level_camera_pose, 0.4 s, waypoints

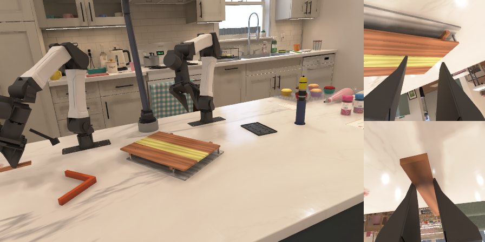R -586 356 768, -47 85 -23, 47 2 -88, 22. L 25 268 1019, 9 83 -55, 88 -32 -35, 41. Camera 412, -2 30 95, 100 7 0
R353589442453585477547502412022 L506567505509583445588468465041

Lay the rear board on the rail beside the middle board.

R364586435464588468577509437013
